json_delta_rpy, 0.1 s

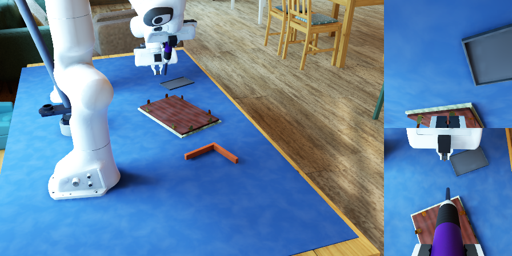R 420 75 282, 0 51 -86, 100 -2 -1, 31. L 412 297 84, -5 -40 -92, 100 -3 -4, 2. Camera 60 -1442 758, 25 84 -49, 96 -29 -2

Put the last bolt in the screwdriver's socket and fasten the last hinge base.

{"right": {"position": {"x": -0.1, "y": 3.7, "z": -1.6}, "grip": 0.00}, "left": {"position": {"x": -3.3, "y": -8.6, "z": 2.3}, "rotation": {"roll": -2.4, "pitch": 1.7, "yaw": 2.3}, "grip": 0.00}}
